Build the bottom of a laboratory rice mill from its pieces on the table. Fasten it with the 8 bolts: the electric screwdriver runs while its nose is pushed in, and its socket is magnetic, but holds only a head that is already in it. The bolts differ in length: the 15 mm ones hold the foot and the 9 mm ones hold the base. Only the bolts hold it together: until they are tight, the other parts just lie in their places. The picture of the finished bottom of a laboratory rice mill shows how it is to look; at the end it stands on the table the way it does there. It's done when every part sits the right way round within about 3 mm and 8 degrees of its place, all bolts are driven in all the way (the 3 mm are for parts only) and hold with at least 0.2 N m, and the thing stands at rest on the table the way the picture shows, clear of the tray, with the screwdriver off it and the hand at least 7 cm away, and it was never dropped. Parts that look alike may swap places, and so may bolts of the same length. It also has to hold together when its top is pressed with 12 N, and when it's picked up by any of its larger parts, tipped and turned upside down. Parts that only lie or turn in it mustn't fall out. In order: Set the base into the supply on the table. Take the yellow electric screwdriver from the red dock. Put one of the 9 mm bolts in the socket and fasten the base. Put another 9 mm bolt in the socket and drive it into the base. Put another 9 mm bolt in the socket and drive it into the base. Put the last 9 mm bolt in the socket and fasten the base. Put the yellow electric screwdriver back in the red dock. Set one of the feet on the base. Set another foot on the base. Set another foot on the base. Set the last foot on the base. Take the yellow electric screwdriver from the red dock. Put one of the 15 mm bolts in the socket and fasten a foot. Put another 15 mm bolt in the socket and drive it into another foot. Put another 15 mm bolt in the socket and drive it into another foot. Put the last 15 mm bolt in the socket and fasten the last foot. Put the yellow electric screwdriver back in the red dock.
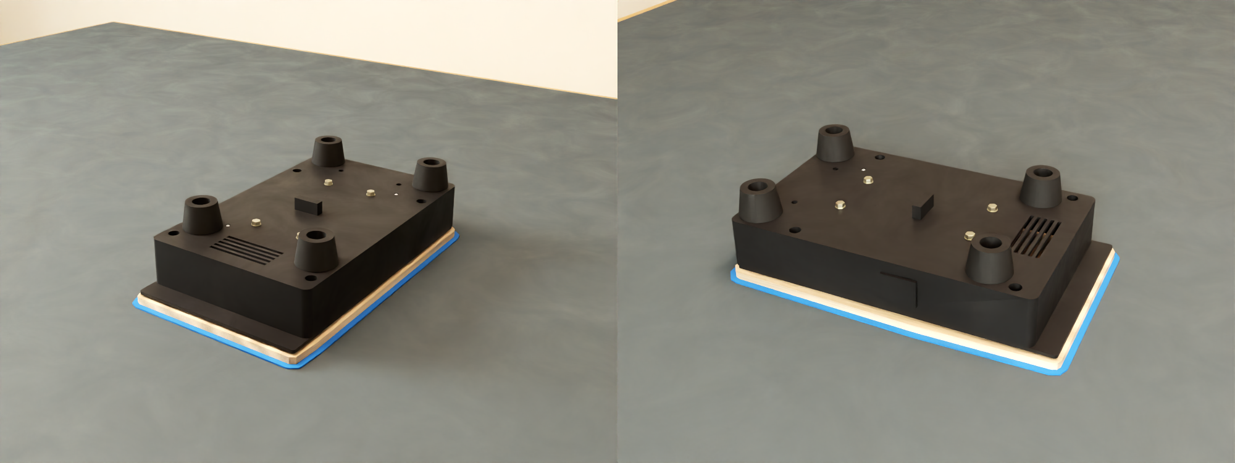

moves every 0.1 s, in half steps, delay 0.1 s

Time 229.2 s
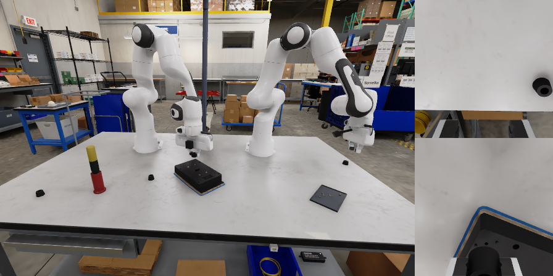C520 R484605472501600499589499454025e434464519 L684596465494599485522516596044e609464500

L532542570518502493500
L525538555513502494500
L514530535510502497500
L506520523
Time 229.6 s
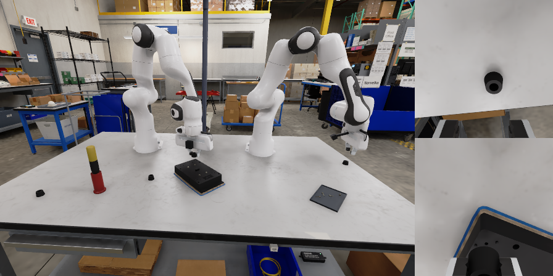C520 R484605472501600499589499454025e434464519 L691604479499600497525504597044e616468494

L503510510504500499500
L503502503502500499500
hold
L500500500
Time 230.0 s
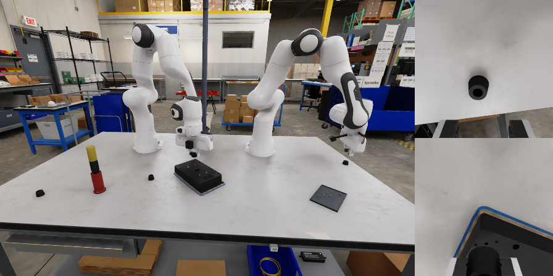C520 R484605472501600499589499454025e434464519 L692607482499600500525500597044e618470492

hold
hold
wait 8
R500506497
R502510496500502500500
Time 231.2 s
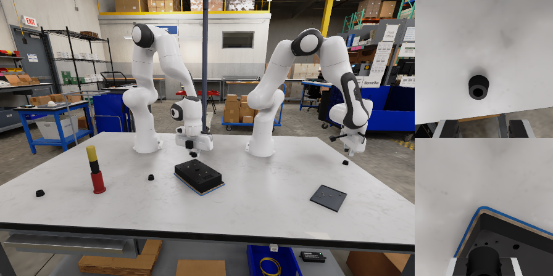C520 R484605472501600499589499454025e434464519 L692607482500600500525500597044e618470492

R502514496
R500514497
R499514498
R500510500
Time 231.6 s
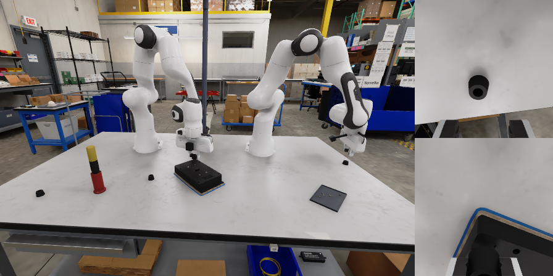C520 R485608472501600499588499453025e437465518 L692607482500600500525500597044e618470492

R500508500
R500506500
R500506500
R500504500
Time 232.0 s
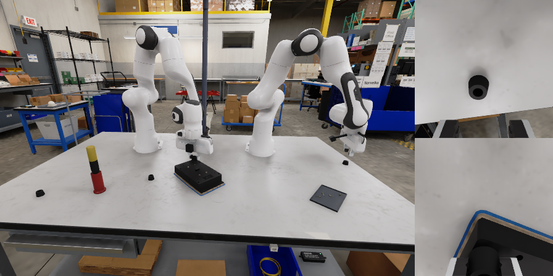C520 R484610471501600499588499453025e438466517 L692607482500600500525500597044e618470492

R499504498
R499506498
hold
hold
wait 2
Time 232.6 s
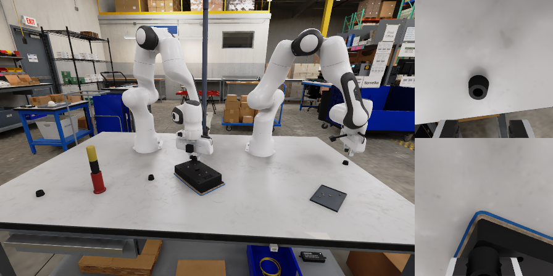C520 R485610471501600499588499453025e439466517 L692607482500600500525500597044e618470492

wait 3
R499500498
hold
R500498497
R502498499
R501498502
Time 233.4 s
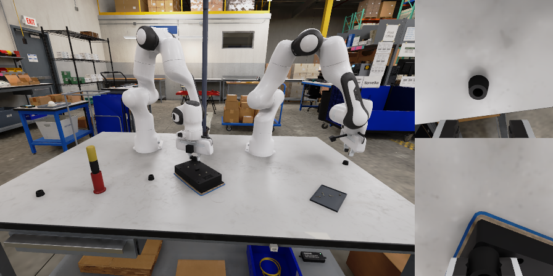C520 R485610471501600499588499453025e439467516 L692607482500600500525500597044e618470492

R500498503
R497500503
R496500501
R494500499
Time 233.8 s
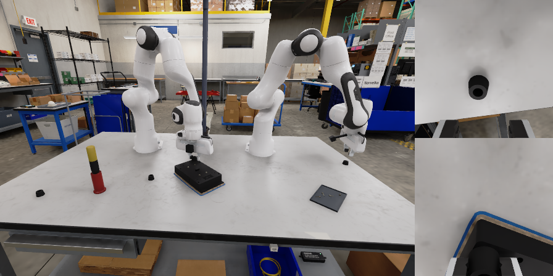C520 R485610471501600499588498453025e439466516 L692607482500600500525500597044e618470492

hold
R496500498
R497500497
R497502497
R497504500
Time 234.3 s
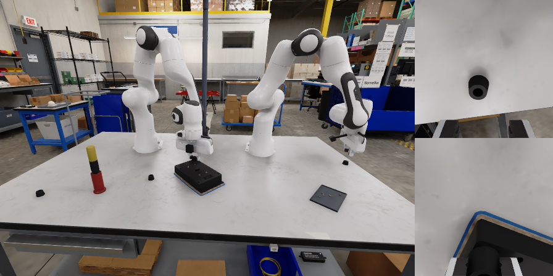C520 R485610471501600499588499453025e439466516 L692607482500600500525500597044e618470492

hold
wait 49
R497502500500500500517
hold
hold
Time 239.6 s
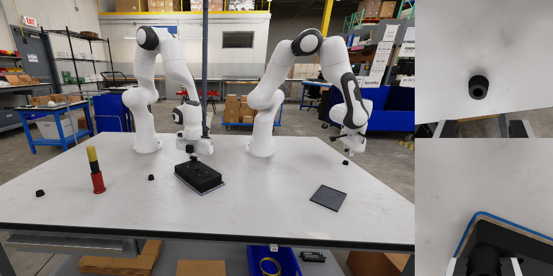C520 R485610471501600499588498453025e439467516 L692607482500600500525500597044e618470492

hold
hold
hold
R501496502 L499502498
R501492502 L497508497
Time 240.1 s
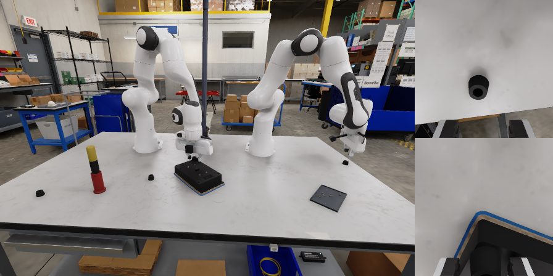C520 R484611471501600499588499453042e439467516 L692607482500600500525500597044e618470492

R500486500 L496520495
R500480500 L495530494
R500474500 L496538493
R501472502 L498542494
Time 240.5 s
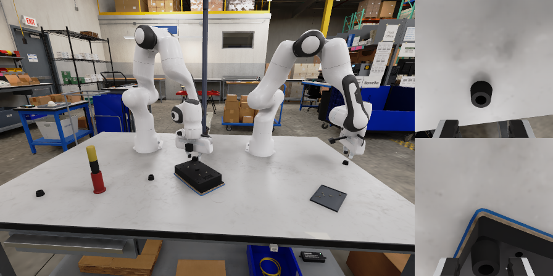C520 R484608471501600499588499453042e436465517 L692611481499600500525500597044e620472490

R500476500 L497540497
R502482499 L497534500
R500490497 L497524500
L497516500
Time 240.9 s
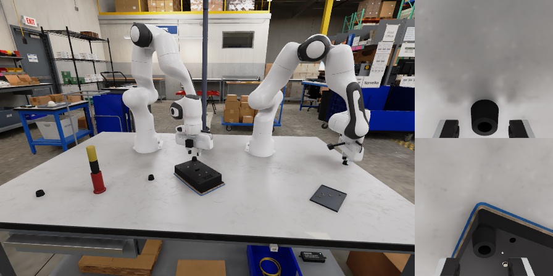C520 R484603471501600499588499453042e431463519 L691619481499600500525500597044e625477486

L500506500
hold
hold
hold
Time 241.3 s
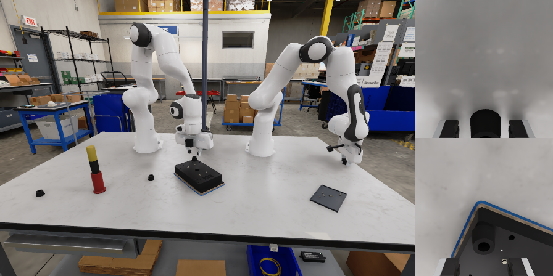C520 R485602471501600499588499453042e431463519 L691621481500600500525501597044e627478486

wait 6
L500500500500500500460
L500500500500500500460
L500500500500500500460
hold
L500500500500500500471
hold
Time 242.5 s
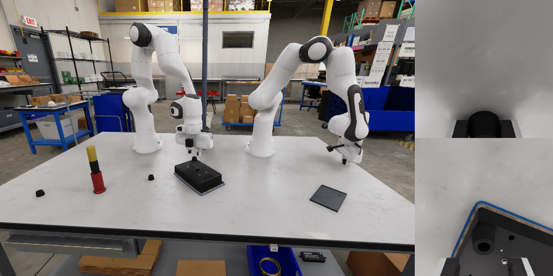C520 R485602471501600499588499453042e431463519 L691621481500600500525501597026e627478486

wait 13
R502496499500504500500 L500496500
R502492496500512497500 L500490500
R501486492501524492500 L496478493497502500500
R500482487501536486500 L493466482496502501500
R500474482503550482500 L490452469493504501500
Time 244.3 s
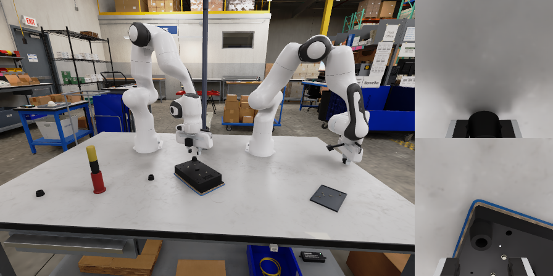C520 R485601470504600499584496445042e430462519 L691619480500600499525501597026e625476487

R498470476506560476500 L485444460491508502500
R495468473510568474500 L477440441486512502500
R493468472514572473500 L467442423484514503500
R491464471515572472500 L458446415483516504500
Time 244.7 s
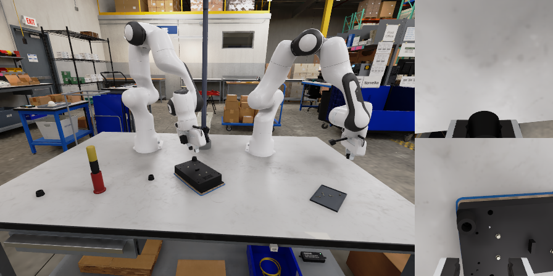C520 R484595466520598498552488416042e424460521 L687608472499600492531508595026e617469492

R489462471520572471500 L454448416481518505500
R487466472525570471500 L451452416481518505500
R487470472528568471500 L447456414481518505500
R488468473531566472500 L443462415482518507500
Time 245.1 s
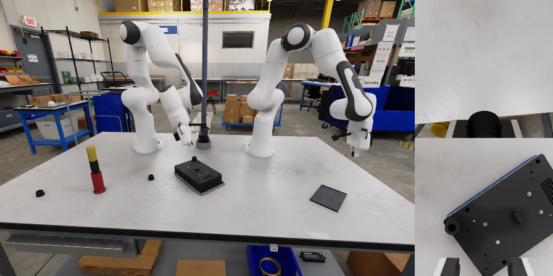C520 R482587459539592496500496400042e418459522 L678597454494598479541521589026e609464498

R485466473535564471500 L437466417482518507500
R484464472540562470500e459496500 L432468421482518507500
R486466470541560468500 L429468427482518510500
R489466471543558470500 L425468432482518510500
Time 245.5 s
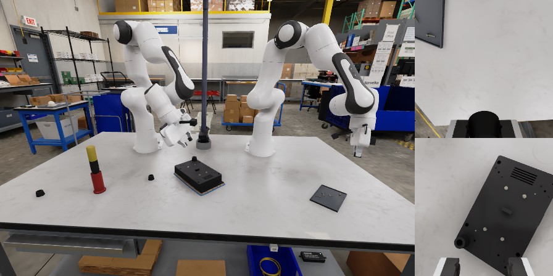C520 R479580454556582496456526414042e410458523 L665590436487594468551534579026e603462501

R487466472545556470500 L419474434483520511500
R486464470550554469500 L415474438483520511500
R487462469553550469504 L414470444485518513500
R489464471554548468500 L414466444485518513500
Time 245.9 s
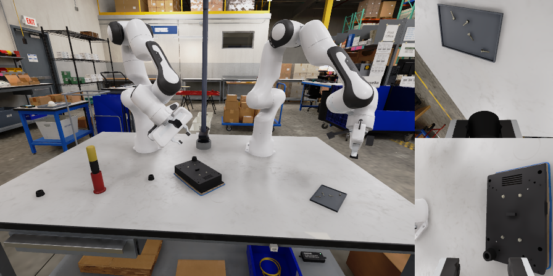C520 R476573448572569494436562453042e404458524 L648584422475588460559547566026e598460502

R489466471557546468500 L413470442486518511500
R487468469558542467497 L410472445486520511500
R484466469561538467500 L408470452486520514500
R486466470564534468500 L403470461487518516500
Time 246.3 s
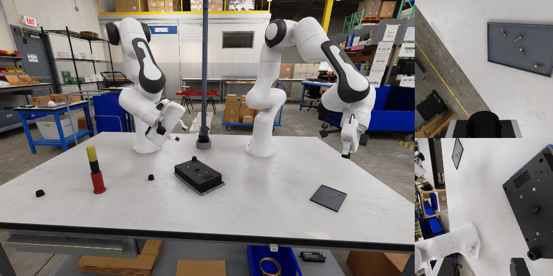C520 R474566441584554493447584506044e401458524 L629577410462581455562558553026e594459504

R486464470564532468500 L399470467487518516500
R487466469564528468500 L398472471489520515500
R487464469567526468500 L399476472490520516500
R492464468568522467500 L396476475490518516500
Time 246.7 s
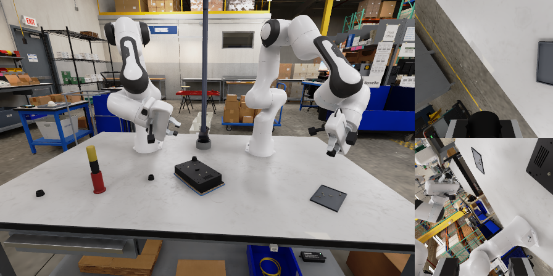C520 R471559435593536492474579556043e401458522 L608571403448572455562569538026e591459505

R494464468570518465500 L397472479490518519500
R503464472568514467500 L396472485491518518500
R509466477567510468500 L399472488491518518500
R516472484559506471500 L398472493491520518500
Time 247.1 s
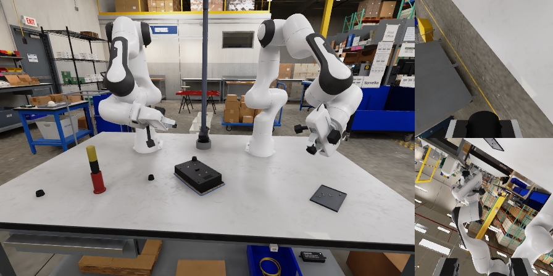C520 R470551429598517492501542591043e404459518 L586565398433562458557578525026e588458506

R518480490549502478500 L399472501493520519500
R516488494534502482500 L399472506494518518500
R512496498521500488500 L400474508495518519500
R506498501511500494500 L398476512495518519500
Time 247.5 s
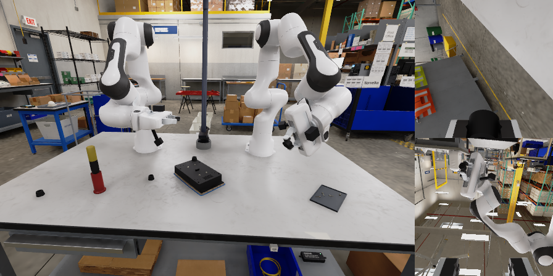C520 R473546426600503492508505600043e409460514 L564559398421550465549586513025e585458506

R503500500 L395480517495518519500
L394478523497518518500
L398478527498518520500
L401478531498518520500
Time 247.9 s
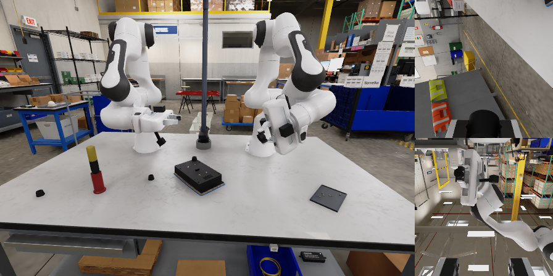C520 R474546426600500492508500600043e410460513 L542554402411538475538592505025e583458506

R500500500 L400480536498520520500
L401478538500518518500
L401474538501518520500
L403476539501518520500
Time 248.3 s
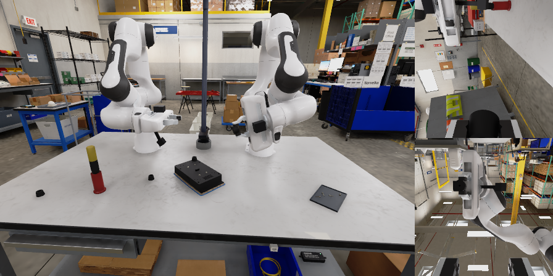C520 R474546426600500492508500600043e410460513 L521550409404525487525597500025e581458505

L406482544501518520500
L411484546501516520500
L412484544503514519500
L421486537503512516500
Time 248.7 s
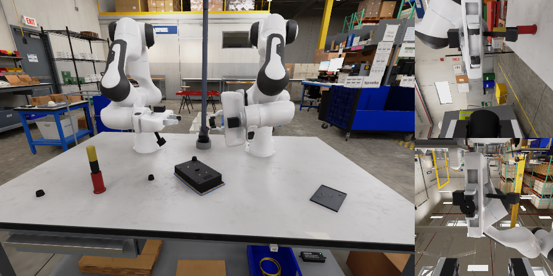C520 R474546426600500492508500600043e410460513 L501545418401511500511599498025e578459503

L435490531503510513500
L454494520502506509500
L469494513501504507500
L484496506
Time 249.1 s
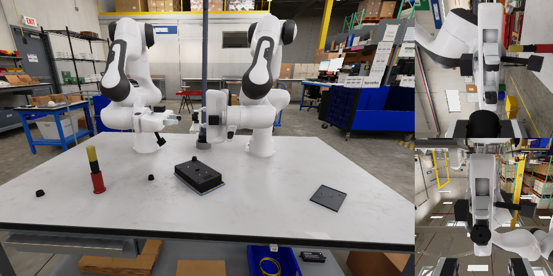C520 R474546426600500492508500600043e410460513 L486543425400501507501600500025e575460500

hold
hold
hold
hold
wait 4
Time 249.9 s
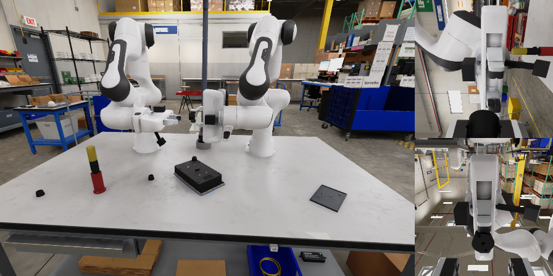C520 R474546426600500492508500600043e410460513 L484542425400499508499600500025e575460499

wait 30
R498500501 L500502500499500498500
R491500502 L500506503492500496500
R480500501 L495510507484500493500
R463500502 L491520510470502486500
R446498503 L487530516457504479500
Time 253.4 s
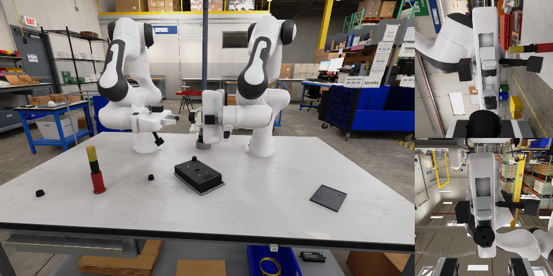C520 R471546427600500492508500600043e409460513 L484544426400504508503600491025e575460500

R424496503 L485542520441508473500
R412496503 L485550523432514468500
R401500506 L484556524427520465500
R398500509 L480556527427524465500
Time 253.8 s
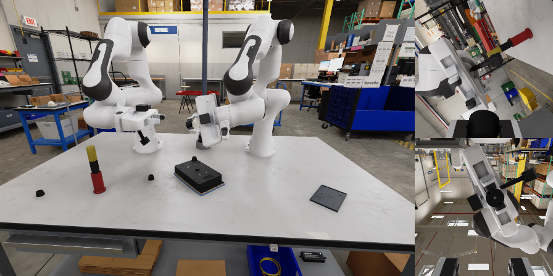C520 R455545428600500492508500600043e404459515 L481553430404527509518583448025e573460502

R394498510 L480556529428530464500
R394496510 L480556529430536462500
R394498510 L480558529432542462500
R397500507 L480560527438546463500
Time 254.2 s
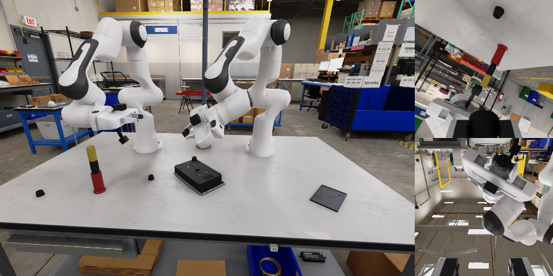C520 R433545430600501492508500600043e399459516 L477565436417555509516539409025e570460503

R400496505e513508463 L480560527441550463500
R402490504 L480560527444554464500
R401490506 L482558528449560464500
R399494506 L482556531454564463500
